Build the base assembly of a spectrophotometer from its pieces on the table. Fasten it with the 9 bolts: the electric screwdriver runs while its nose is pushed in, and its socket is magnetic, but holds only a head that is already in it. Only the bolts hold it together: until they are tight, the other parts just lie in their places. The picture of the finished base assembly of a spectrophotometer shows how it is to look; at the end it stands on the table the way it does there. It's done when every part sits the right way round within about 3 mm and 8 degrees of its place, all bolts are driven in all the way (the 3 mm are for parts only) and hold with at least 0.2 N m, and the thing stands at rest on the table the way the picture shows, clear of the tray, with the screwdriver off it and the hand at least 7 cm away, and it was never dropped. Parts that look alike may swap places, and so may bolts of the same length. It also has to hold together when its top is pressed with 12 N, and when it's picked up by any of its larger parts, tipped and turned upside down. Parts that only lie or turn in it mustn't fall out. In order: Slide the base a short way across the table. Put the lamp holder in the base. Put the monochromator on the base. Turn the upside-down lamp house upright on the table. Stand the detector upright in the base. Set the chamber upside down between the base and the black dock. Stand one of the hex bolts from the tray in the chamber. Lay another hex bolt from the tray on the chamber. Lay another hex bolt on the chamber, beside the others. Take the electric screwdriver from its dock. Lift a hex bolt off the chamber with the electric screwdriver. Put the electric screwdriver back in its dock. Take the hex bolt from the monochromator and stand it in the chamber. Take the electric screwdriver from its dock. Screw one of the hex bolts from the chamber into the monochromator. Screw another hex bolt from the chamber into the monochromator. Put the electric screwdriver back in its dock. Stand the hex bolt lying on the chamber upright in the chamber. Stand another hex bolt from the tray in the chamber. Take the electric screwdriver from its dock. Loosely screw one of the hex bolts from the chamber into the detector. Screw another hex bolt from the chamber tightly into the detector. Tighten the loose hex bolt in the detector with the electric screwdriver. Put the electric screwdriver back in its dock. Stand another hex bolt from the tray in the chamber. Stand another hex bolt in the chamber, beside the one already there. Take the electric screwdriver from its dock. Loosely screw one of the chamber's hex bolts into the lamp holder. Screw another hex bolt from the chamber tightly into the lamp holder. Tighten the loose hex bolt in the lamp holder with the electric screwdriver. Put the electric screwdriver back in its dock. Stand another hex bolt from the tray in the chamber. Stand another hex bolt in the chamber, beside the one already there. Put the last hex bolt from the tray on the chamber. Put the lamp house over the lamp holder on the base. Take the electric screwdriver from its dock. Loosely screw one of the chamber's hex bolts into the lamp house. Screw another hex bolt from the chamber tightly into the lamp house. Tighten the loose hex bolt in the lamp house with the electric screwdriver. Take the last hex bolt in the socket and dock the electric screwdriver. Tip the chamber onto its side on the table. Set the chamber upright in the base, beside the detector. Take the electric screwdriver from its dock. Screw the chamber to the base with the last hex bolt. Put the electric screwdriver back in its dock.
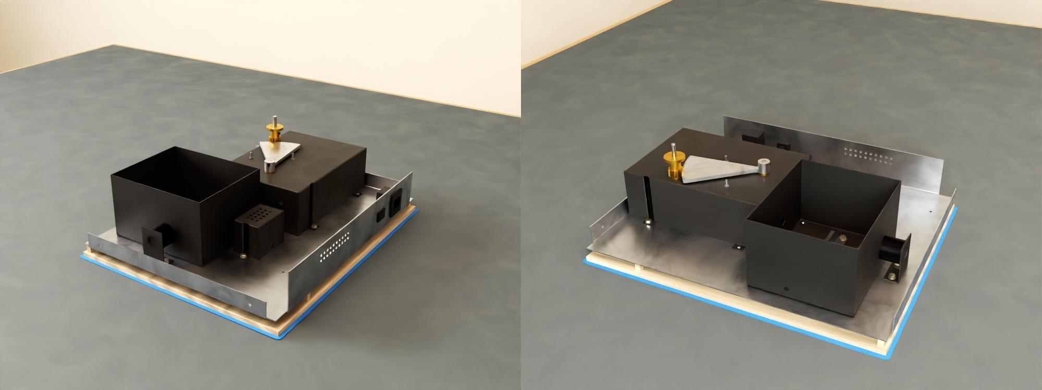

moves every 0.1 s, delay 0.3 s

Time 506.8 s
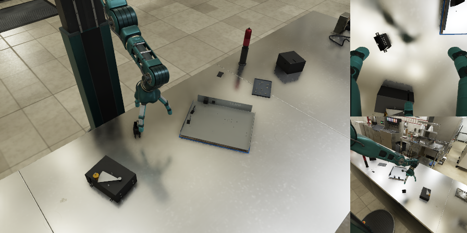C544 R473693453500600500566500424148t500416653i573542653m427542653e452611492

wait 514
B500500499
R498500499 B500500495
R495500497500501500500 B499500488
R491500494500503500500 B499500480
R488500492500503500500 B499500473
R486500492500503500500 B499500466
R487500494500503500500 B498500460
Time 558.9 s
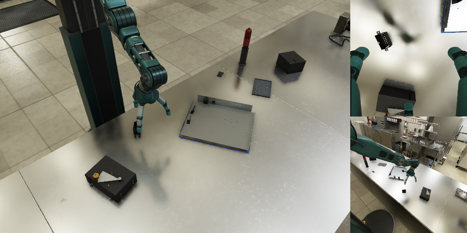C544 R469693451500600500563500422148t500416653i573542653m427542653e449610490

R487500494500503500500 B498500455
R488500496500503500500 B498500450
R488499496500503500500 B498500444
R488500496500503500500 B497500438
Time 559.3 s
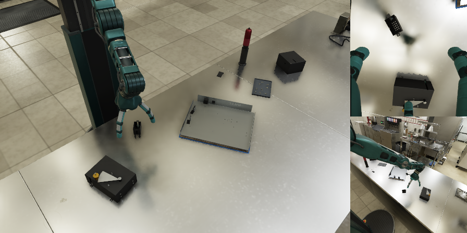C544 R450693443500600500550500414148t500416653i573542653m427542653e436609484

R489500496500502500500 B497500434
R489500498500502500500 B497500429
R490499499500502500500 B497500426
R491500500500502500500 B497500423
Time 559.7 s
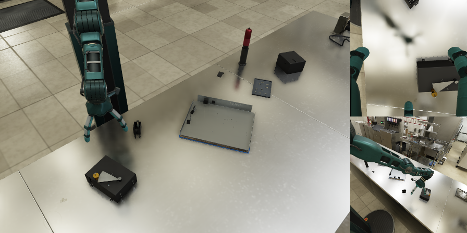C544 R422693436500600500531500405148t500416653i573542653m427542653e416608478

R493500500 B497500421
R494500501500501500500 B496500417
R494500501500501500500 B496500416
R495500501500501500500 B496500415
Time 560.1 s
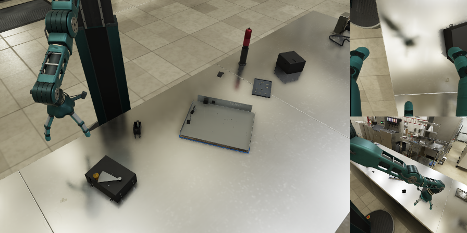C544 R387693437500600500506500400148t500416653i573542653m427542653e392607478

R497499501500501500500 B496500414
R498499501 B496500414
R499500501 B497500414
R500500500 B497500416
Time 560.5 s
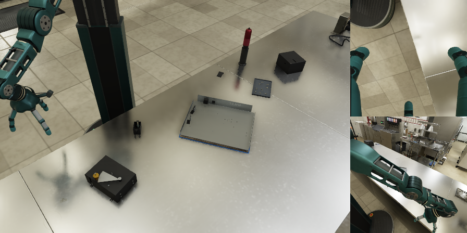C544 R352693447500600500479500402148t500416653i573542653m427542653e368606485

R501500499 B496500418
R503500498e504508503 B496500420
R504500498e506509503 B497500423
R505500497500499500500 B497500426
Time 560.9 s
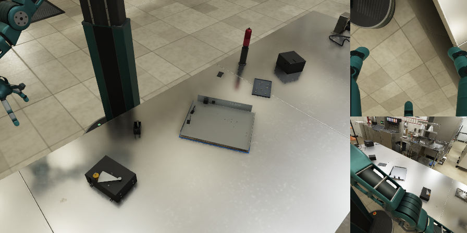C544 R322693465500600500455500411148t500416653i573542653m427542653e347605497

R505500495500498500500 B497500430
R506500494500498500500 B497500434
R506500493500498500500 B497500439
R507500492500498500500 B497500445
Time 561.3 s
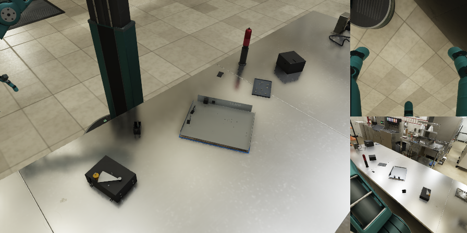C544 R301693485501600500437500423148t500416653i573542653m427542653e334607512

R507499492500498501500 B498500450
R507500491500497500500 B498500456
R507500489500497500500 B498500462
R507500488500497500500 B498500469
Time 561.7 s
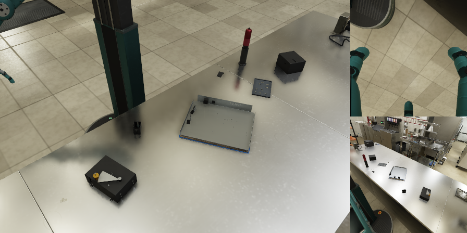C544 R290693502500600500426500433148t500416653i573542653m427542653e328610523

R508501489500497500500 B499500475
R507500488500497500500 B499500482
R508500488500497500500 B500500489
R508499487500497500500
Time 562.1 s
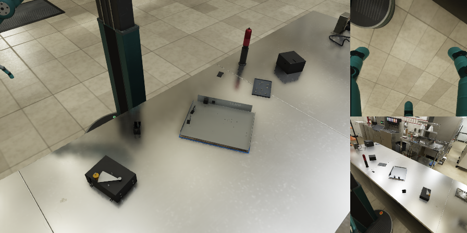C544 R286693510500600500422500438148t500416653i573542653m427542653e325610529

R508500488500497500500 B510500500
R505500490 B524500501
R502502492500499500500 B537500501
B540500502
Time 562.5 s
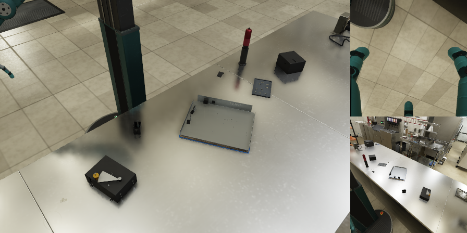C544 R287693509500600500423500437148t500416653i573542653m427542653e326611527

R497503495 B533500502
B518500502
hold
R507494507
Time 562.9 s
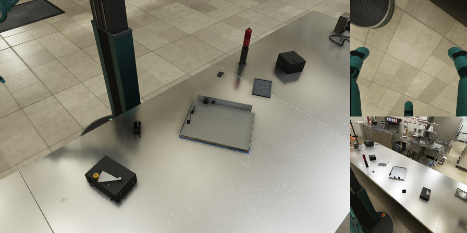C544 R276694496500600500424500435148t500416653i573542653m427542653e315612516

R505495507
R499499503
hold
hold
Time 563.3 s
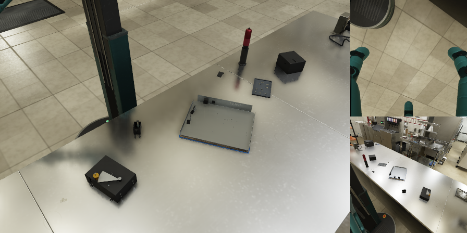C544 R276693494500600500424500435148t500416653i573542653m427542653e314612515

hold
R503498501
hold
R501499501
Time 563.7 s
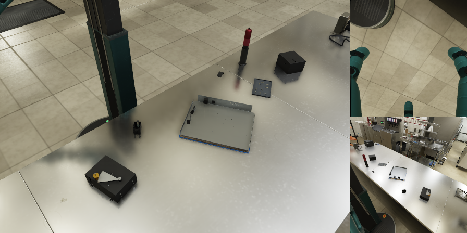C544 R274694494500600500424500435148t500416653i573542653m427542653e314612515

hold
hold
hold
hold
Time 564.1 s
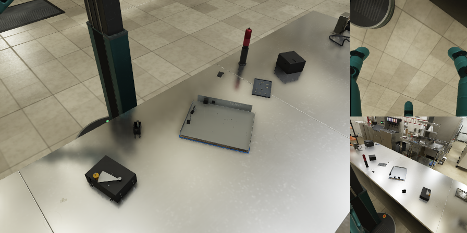C544 R275693495500600500424500435148t500416653i573542653m427542653e314612515

hold
hold
hold
hold
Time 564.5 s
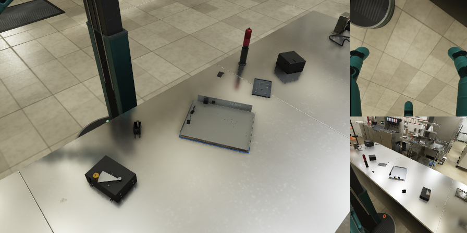C544 R275693495500600500424500435148t500416653i573542653m427542653e314612515

hold
hold
R501500499 B501500503
R502500497500499500500 B501500508
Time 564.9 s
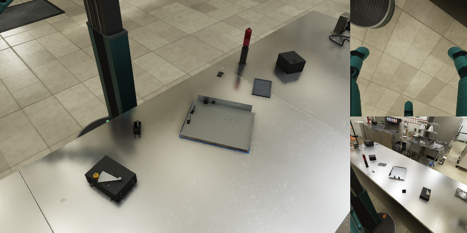C544 R274693495500600500424500435148t500416653i573542653m427542653e314612515

R503500493500498500500 B502500515
R506500489500498500500 B502500523
R508500487500497500500 B503500530
R509501488500497500500 B504500536
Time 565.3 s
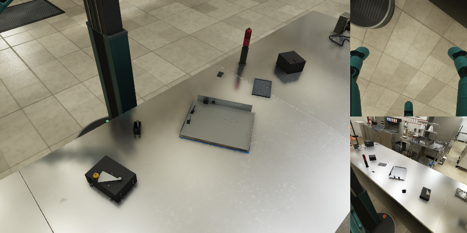C544 R276693492500600500425500433148t500416653i573542653m427542653e315611512

R509500489500497500500 B505500542
R509500490500497500500 B505500548
R509500490500497500500 B505500554
R509500492500497500500 B506500559
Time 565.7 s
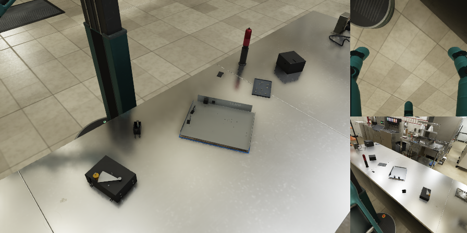C544 R286693476500600500435500424148t500416653i573542653m427542653e322611501

R509500492500498500500 B507500564
R510500493500498500500 B508500568
R509500494500498500500 B508501572
R508501496500498500500 B508501576
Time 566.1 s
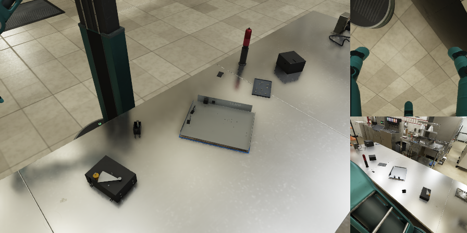C544 R304693455500600500452500412148t500416653i573542653m427542653e335611486

R508500496500498500500 B508501579
R507499497500498500500 B509501581
R506499498 B509501583
R505500498500499500500 B509501585
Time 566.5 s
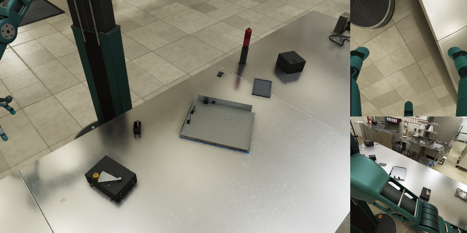C544 R332693435500600500475500403148t500416653i573542653m427542653e353611473

R504501499500499500500 B509501586
R503500500 B510501586
R502500501 B510501586
B509501584
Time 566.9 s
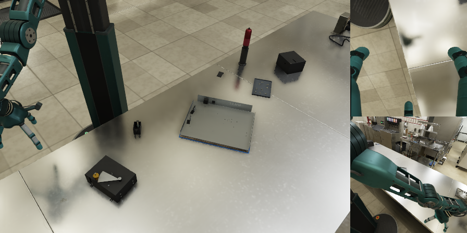C544 R366693421500600500502500400148t500416653i573542653m427542653e376610463

R499499499 B509501583
R497499500 B509501581
R496500500 B508501578
R495501499500501500500 B508501575
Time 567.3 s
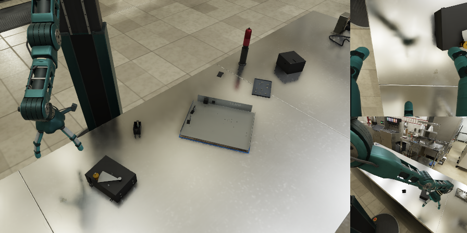C544 R401693417500600500528500404148t500416653i573542653m427542653e400611460

R494500498500502500500 B508501571
R494499498 B507501567
R492500498500502500500 B506501562
R491500497500502500500 B506501557
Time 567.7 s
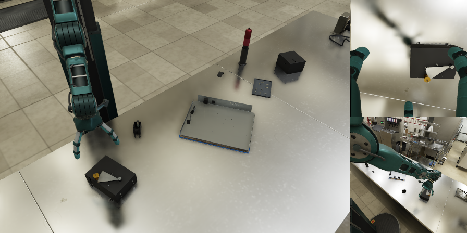C544 R430693420500600500548500412148t500416653i573542653m427542653e420610462

R491499495500502500500 B506501552
R491499494500502500500 B505501547
R490500494500503500500 B504500540
R488501494500503500500 B503500534
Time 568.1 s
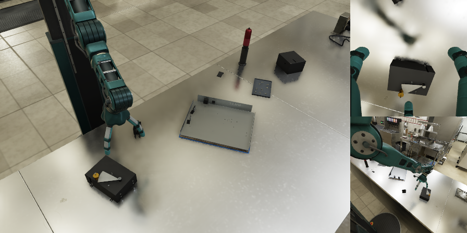C544 R451693427500600500561500421148t500416653i573542653m427542653e433610466

R488500493500503500500 B503500528
R488499493500503500500 B502500521
R488499492500503500500 B501500514
R488501492500503500500 B501500507
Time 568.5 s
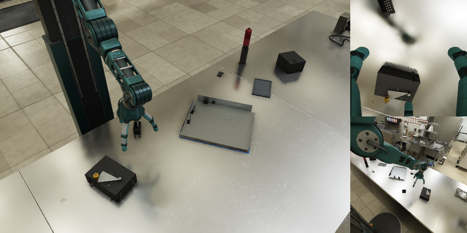C544 R461693431500600500567500426148t500416653i573542653m427542653e439610468

R488500492500503500500
R490500494500502500500
R493500495
R496500498500501500500
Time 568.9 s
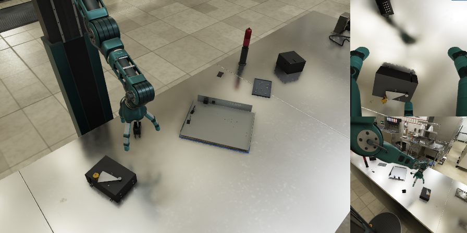C544 R460693429500600500566500425148t500416653i573542653m427542653e439610467

R498499500
hold
hold
hold
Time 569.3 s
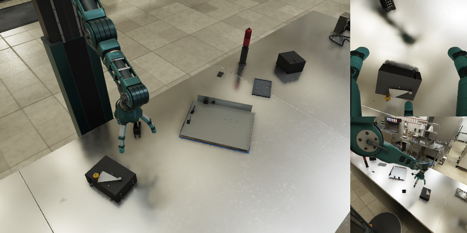C544 R457693428500600500565500424148t500416653i573542653m427542653e437611466

hold
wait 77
R500501500
R500504500e500504500
R500507500e499509501
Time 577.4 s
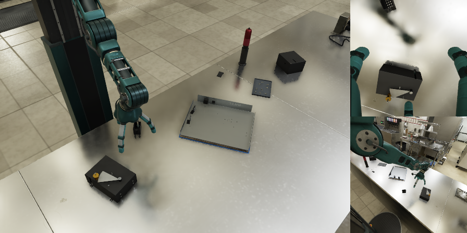C544 R457693428500600500565500424148t500416653i573542653m427542653e437611467

R500507500e499509501
R500503500
hold
hold
